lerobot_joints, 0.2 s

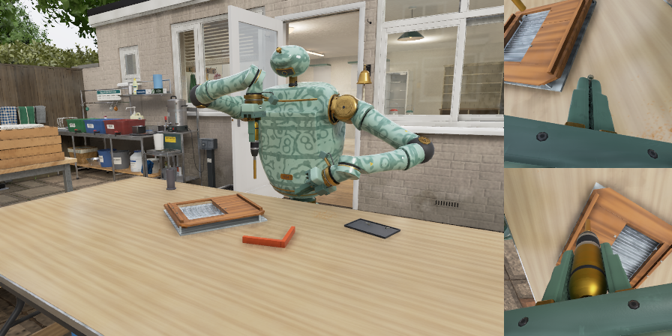R joints 112 8 -81 95 -122 125 125, 430 22 1051, 1 0 -100, 98 17 1, 30. L joints 22 65 -33 119 132 -64 88, 376 174 860, -1 -87 -50, -79 31 -53, 2. Torso joints 261. Base. Camera 1456 730 1182, -80 -56 -19, -57 82 -2
{"right_j1.pos": 111.9, "right_j2.pos": 8.5, "right_j3.pos": -80.5, "right_j4.pos": 95.3, "right_j5.pos": -121.8, "right_j6.pos": 124.5, "right_j7.pos": 125.4, "right_grip.pos": 27, "left_j1.pos": 22.5, "left_j2.pos": 65.0, "left_j3.pos": -32.8, "left_j4.pos": 118.9, "left_j5.pos": 131.8, "left_j6.pos": -63.6, "left_j7.pos": 87.6, "left_grip.pos": 2, "t1.pos": 261.3, "forward.pos": 0.0, "left.pos": 0.0, "turn_left.pos": 0.0}

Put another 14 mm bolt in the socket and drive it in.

{"right_j1.pos": 112.9, "right_j2.pos": 3.5, "right_j3.pos": -79.0, "right_j4.pos": 94.4, "right_j5.pos": -121.4, "right_j6.pos": 125.5, "right_j7.pos": 129.3, "right_grip.pos": 16, "left_j1.pos": 23.2, "left_j2.pos": 60.2, "left_j3.pos": -35.9, "left_j4.pos": 117.4, "left_j5.pos": 134.9, "left_j6.pos": -59.9, "left_j7.pos": 95.6, "left_grip.pos": 0, "t1.pos": 261.4, "forward.pos": -0.1, "left.pos": -0.2, "turn_left.pos": 0.0}
